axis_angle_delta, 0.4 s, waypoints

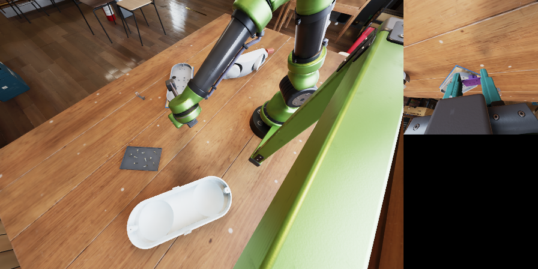R 267 257 103, 41 -30 -86, 23 95 -23, 36. Camera 21 451 527, 30 -36 -88, -77 -64 0

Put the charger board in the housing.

position: 0.7 -1.2 2.1; rotation: 0.24 -0.32 -0.92 32.1; gripper: 3.2
